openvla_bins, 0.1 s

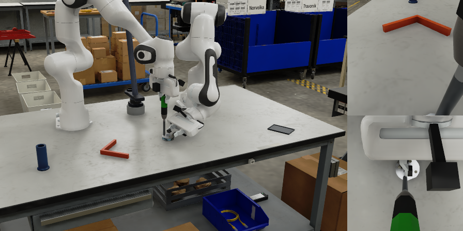R -44 -74 1831, -1 95 33, 55 28 -79, 27. L -5 78 1868, -77 53 -35, -55 -28 79, 40. Camera 749, 1 -94 -34

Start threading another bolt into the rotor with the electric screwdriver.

129 128 128 128 128 128 1 128 128 128 128 128 128 127
